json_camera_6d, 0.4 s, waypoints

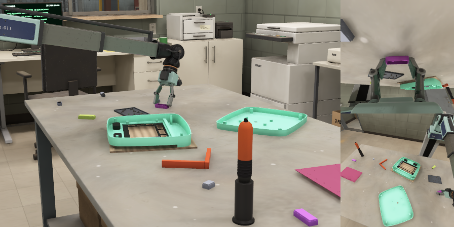R -33 -47 2129, -22 96 -18, 87 10 -49, 57. Base. Camera 473, -1 -97 -23
{"arm": {"position": [-0.033, -0.047, 2.129], "rotation": [0.453, 0.258, 0.854, 0.865, 0.105, -0.490], "gripper": 0.057}, "base": [0.000, 0.000, 0.000]}

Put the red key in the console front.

{"arm": {"position": [-0.035, -0.041, 2.126], "rotation": [0.453, 0.264, 0.851, 0.861, 0.116, -0.495], "gripper": 0.072}, "base": [0.000, 0.000, 0.000]}
